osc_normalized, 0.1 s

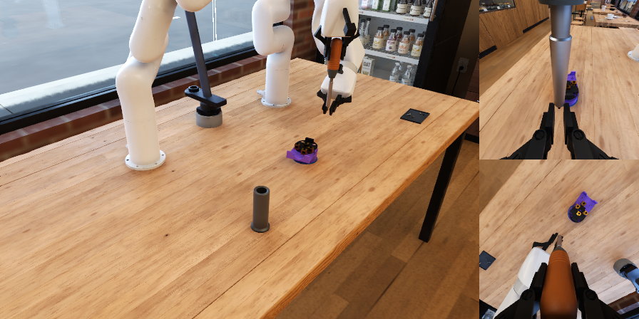R 416 140 324, 0 0 -100, -64 -77 0, 34. L 411 160 138, 23 -86 -45, -97 -26 1, 13. Camera 1011 -902 645, -59 62 -51, 73 69 0

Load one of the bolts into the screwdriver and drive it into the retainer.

[0.000, 0.000, 0.000, 0.000, 0.000, 0.000, 0.99, -0.004, 0.018, 0.009, 0.000, 0.000, 0.000, 0.70]
